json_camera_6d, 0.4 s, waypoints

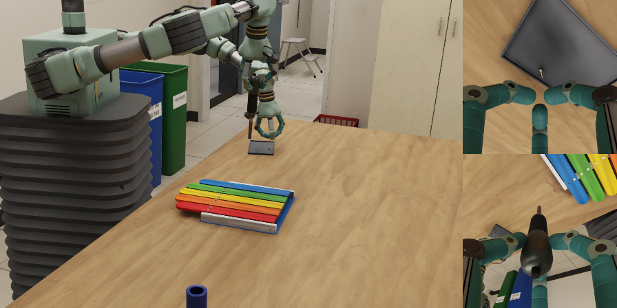R 62 -202 1549, -5 84 55, -100 -2 -5, 28, tips 0 -25 144, 18 9 143, -18 10 143. L 152 -59 1993, 15 93 34, -87 -4 49, 11, tips 0 14 132, 12 -7 132, -12 -7 132. Base. Camera 1421, 2 -94 -34
{"right": {"position": [0.062, -0.202, 1.549], "rotation": [0.031, 0.549, -0.835, -0.998, -0.021, -0.052], "gripper": 0.028, "thumb": [0.000, -0.025, 0.144], "index": [0.018, 0.009, 0.143], "middle": [-0.018, 0.010, 0.143]}, "left": {"position": [0.152, -0.059, 1.993], "rotation": [-0.470, 0.369, -0.802, -0.870, -0.041, 0.491], "gripper": 0.011, "thumb": [0.000, 0.014, 0.132], "index": [0.012, -0.007, 0.132], "middle": [-0.012, -0.007, 0.132]}, "base": [0.000, 0.000, 0.000]}

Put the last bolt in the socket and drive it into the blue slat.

{"right": {"position": [0.064, -0.203, 1.553], "rotation": [0.032, 0.547, -0.836, -0.998, -0.023, -0.053], "gripper": 0.013, "thumb": [-0.001, -0.010, 0.137], "index": [0.006, 0.003, 0.137], "middle": [-0.001, -0.004, 0.132]}, "left": {"position": [0.153, -0.058, 1.997], "rotation": [-0.469, 0.366, -0.804, -0.871, -0.041, 0.490], "gripper": 0.012, "thumb": [0.000, 0.014, 0.132], "index": [0.012, -0.007, 0.133], "middle": [-0.012, -0.007, 0.132]}, "base": [0.000, 0.000, 0.001]}
